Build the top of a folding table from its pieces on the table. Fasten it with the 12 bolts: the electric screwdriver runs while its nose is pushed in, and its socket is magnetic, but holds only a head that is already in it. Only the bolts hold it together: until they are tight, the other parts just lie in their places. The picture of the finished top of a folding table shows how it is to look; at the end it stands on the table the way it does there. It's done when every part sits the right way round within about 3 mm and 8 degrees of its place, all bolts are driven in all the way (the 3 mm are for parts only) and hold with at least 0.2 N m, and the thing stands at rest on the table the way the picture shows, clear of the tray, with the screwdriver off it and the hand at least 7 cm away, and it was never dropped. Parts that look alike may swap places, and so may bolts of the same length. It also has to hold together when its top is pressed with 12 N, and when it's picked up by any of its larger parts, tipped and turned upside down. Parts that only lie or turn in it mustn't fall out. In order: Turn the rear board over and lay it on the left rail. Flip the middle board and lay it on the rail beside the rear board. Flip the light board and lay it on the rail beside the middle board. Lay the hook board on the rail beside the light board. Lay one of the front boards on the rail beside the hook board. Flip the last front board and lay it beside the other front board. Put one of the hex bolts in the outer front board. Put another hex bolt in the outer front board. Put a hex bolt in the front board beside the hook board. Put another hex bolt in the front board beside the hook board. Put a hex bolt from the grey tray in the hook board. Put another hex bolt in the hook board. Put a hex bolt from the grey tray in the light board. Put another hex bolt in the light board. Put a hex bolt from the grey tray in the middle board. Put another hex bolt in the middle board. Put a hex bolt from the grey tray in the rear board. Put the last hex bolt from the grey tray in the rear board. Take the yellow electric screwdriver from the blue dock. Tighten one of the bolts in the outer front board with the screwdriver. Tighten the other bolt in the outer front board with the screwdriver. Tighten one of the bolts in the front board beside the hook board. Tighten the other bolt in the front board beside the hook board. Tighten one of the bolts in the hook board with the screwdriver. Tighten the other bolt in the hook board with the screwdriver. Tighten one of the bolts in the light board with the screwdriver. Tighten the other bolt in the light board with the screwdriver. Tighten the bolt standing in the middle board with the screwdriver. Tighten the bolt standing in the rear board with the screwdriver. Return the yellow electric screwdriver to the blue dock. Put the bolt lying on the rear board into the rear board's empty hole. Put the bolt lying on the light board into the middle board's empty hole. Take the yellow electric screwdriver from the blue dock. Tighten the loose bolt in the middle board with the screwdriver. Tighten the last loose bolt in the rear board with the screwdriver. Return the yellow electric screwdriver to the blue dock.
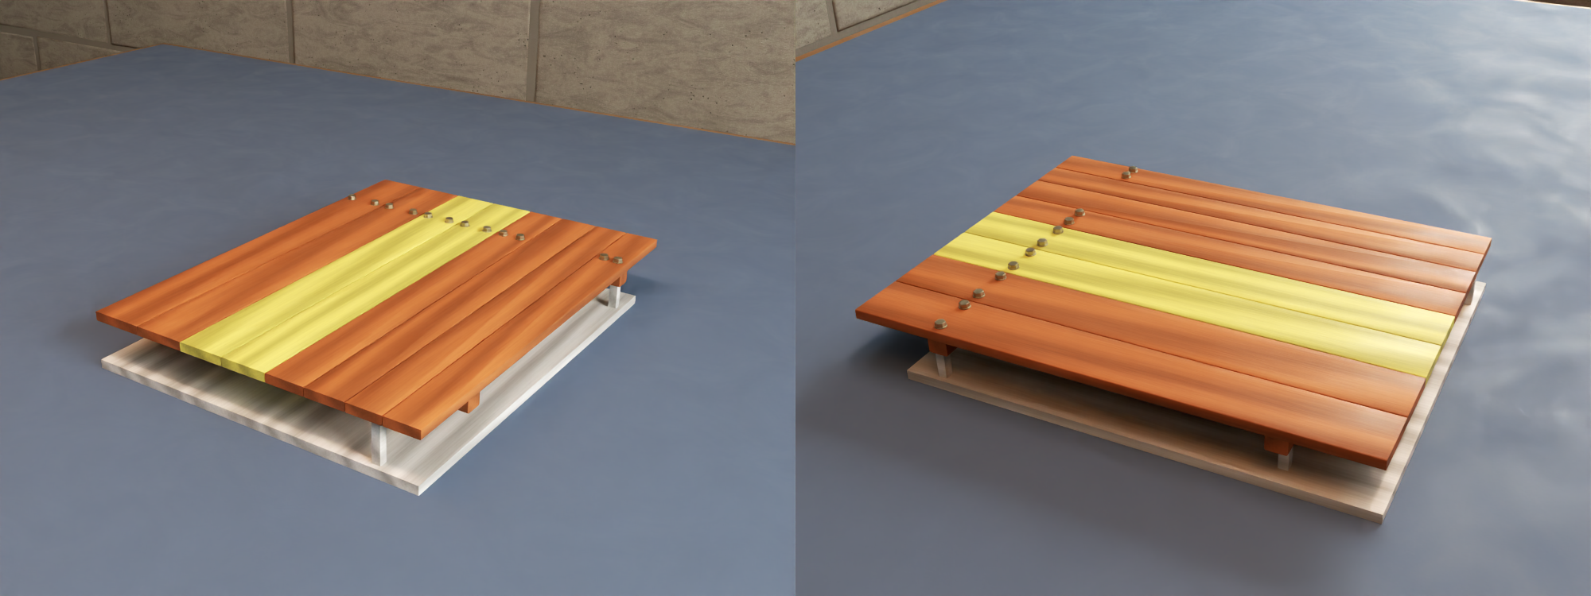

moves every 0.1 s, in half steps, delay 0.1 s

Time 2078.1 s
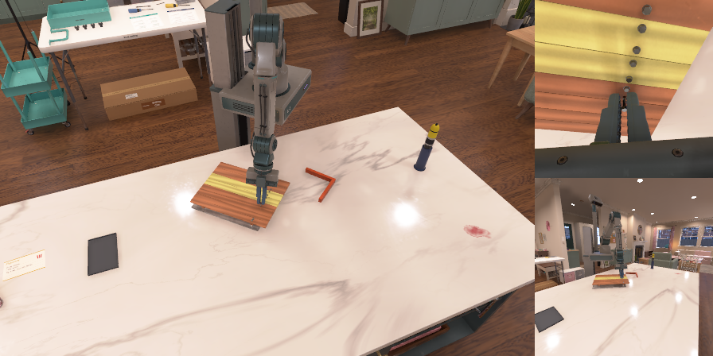C545 R490750468493594468599502485006e496611516

hold
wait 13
R500502500
R500506500
R500510500
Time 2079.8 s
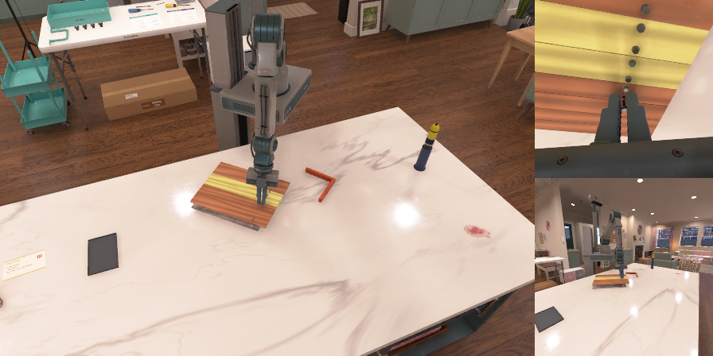C545 R490750468493594468599502485006e497611516

hold
hold
hold
hold
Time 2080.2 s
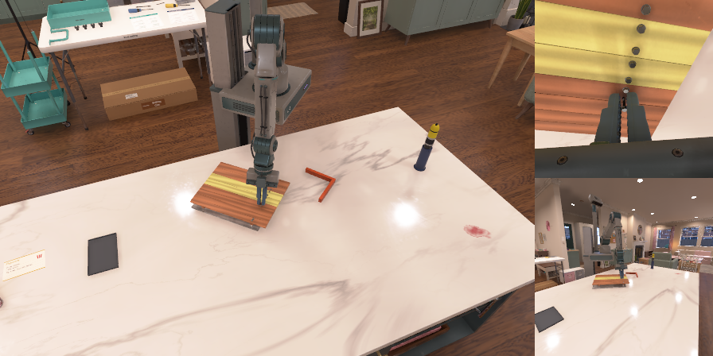C545 R490750468493594467599502485006e497612515

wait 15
R500500500
R500496500500500500500
R500494500
hold
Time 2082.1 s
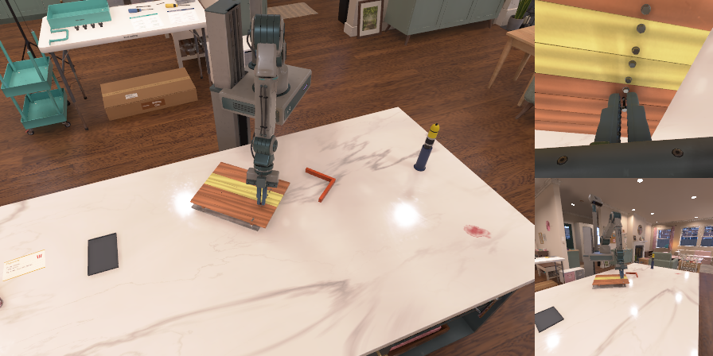C545 R490750468493594467599502485006e497612516

hold
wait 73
R501500503500498500500
hold
hold
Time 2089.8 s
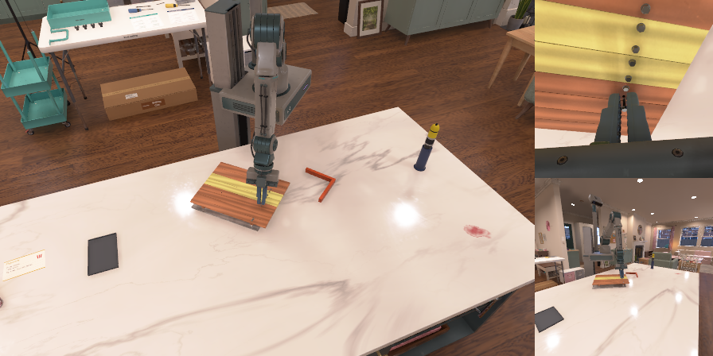C545 R490750468493594467599502486006e497611516

hold
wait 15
R498500499501500498500
hold
hold
